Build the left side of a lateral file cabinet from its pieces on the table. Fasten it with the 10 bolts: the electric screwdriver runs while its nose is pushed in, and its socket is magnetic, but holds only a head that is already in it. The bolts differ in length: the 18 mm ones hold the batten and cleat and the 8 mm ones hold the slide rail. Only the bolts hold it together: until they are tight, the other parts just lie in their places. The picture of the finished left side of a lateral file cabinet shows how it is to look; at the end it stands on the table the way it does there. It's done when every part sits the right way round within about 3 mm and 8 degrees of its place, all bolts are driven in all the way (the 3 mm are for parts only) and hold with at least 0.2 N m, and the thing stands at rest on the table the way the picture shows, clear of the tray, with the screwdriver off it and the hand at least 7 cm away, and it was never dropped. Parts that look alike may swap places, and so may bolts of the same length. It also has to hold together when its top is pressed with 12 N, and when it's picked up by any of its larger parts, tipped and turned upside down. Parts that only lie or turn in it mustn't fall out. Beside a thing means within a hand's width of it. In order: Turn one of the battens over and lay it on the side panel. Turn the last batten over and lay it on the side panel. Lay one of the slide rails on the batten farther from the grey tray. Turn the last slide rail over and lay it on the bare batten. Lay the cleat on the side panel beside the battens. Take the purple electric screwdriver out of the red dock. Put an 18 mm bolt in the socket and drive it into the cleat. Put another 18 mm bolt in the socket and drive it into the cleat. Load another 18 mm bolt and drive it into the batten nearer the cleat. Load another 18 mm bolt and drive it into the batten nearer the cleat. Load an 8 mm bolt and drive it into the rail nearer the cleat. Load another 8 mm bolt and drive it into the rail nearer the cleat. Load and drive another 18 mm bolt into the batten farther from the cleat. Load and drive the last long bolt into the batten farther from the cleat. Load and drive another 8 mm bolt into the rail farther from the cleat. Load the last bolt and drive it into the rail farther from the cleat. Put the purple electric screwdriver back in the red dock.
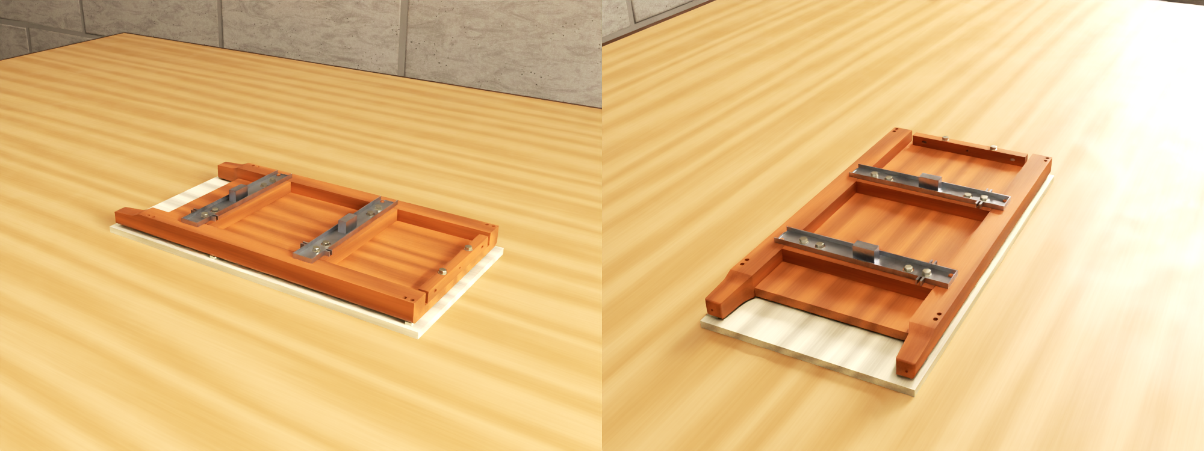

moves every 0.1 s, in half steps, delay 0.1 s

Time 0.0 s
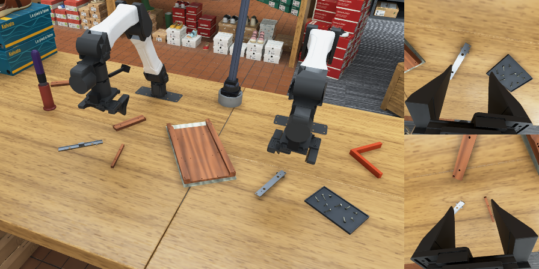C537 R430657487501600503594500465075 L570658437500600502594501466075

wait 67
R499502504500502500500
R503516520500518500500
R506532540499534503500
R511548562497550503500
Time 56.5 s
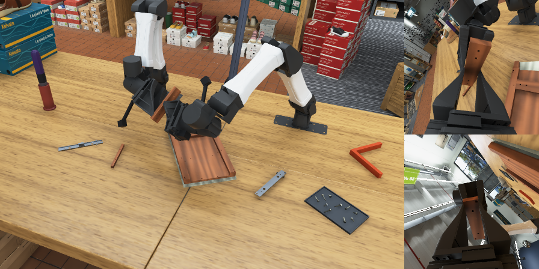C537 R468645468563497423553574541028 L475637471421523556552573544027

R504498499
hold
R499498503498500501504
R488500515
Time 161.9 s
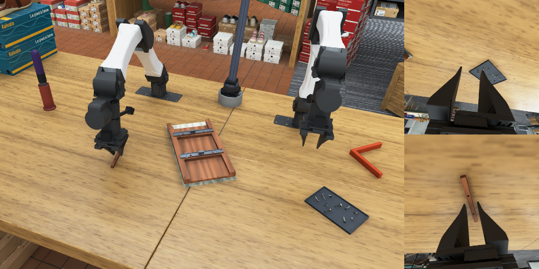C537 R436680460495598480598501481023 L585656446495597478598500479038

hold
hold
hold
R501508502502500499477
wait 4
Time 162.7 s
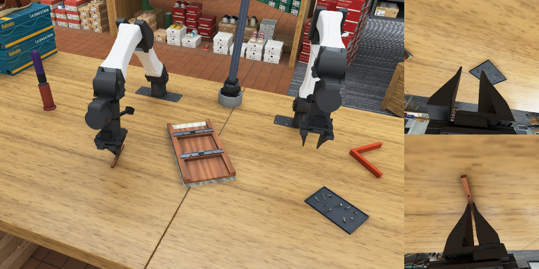C537 R436680460495598480598501481007 L585656446495597478598500479038

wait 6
R500492500
R499466498
R522446490500500500500
R553438483
R582444481499502498500
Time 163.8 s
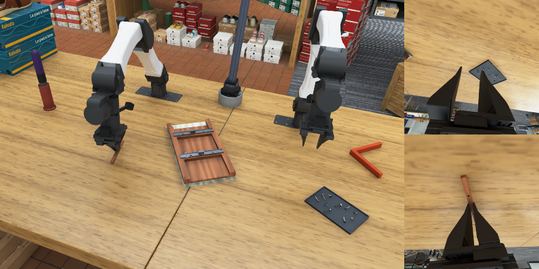C537 R437674459495598480598501481007 L585656446495597478598500480038

R601452481
R610466486
R608476493504500499500
R608484500504502499500
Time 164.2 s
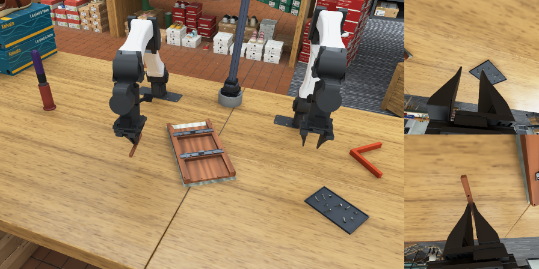C537 R456664456496598479598500480007 L585656446495597478598500480038

R610492503
R612496511
R614498515502500499500
R612500522
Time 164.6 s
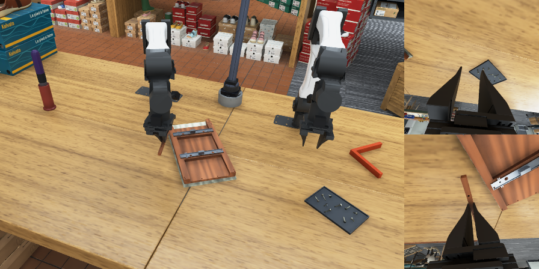C537 R478662456497598480598499480007 L585656446495597478598500479038

R612502528500502500500
R612502534500502500500
R613502538
R612506541
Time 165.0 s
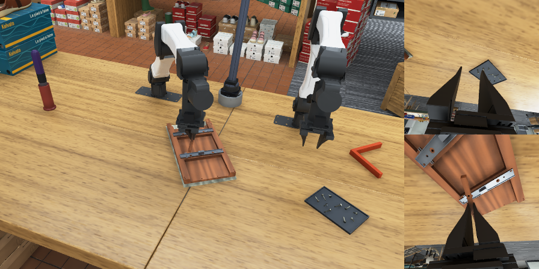C537 R501661461498598480598498479007 L585656446495597478598500479038

R607514543500500500500
R600528547500502500500
R594540549500502500500
R581548549
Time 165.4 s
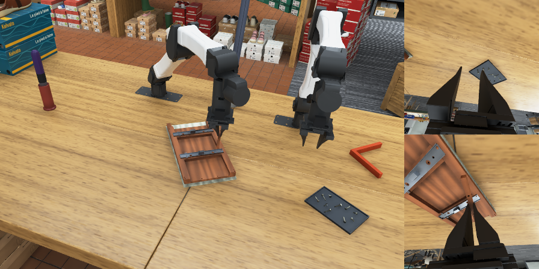C537 R523664469499598480598497478007 L585656446495597478598500480038

R569548545500500500500
R551542537
R534536524
R518534515
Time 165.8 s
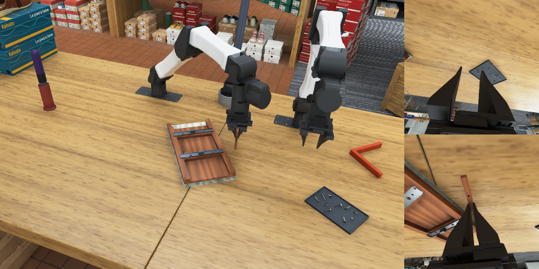C537 R537672477499598480597496478007 L585656446495597478598500480038

R507534508
R501534504
R498532501
R498524501
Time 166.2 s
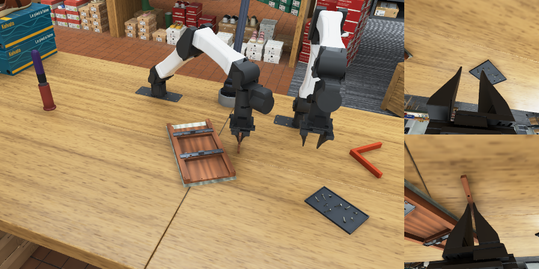C537 R540677480499598480598496478007 L585656446495597478598500479038

hold
hold
hold
R500508500500500500516
hold
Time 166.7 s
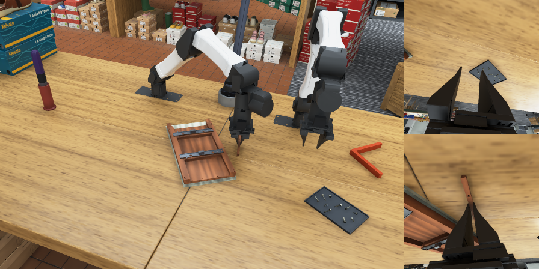C537 R540679480500598480598496478007 L585656446495597478598500479038

R501508502
hold
hold
hold
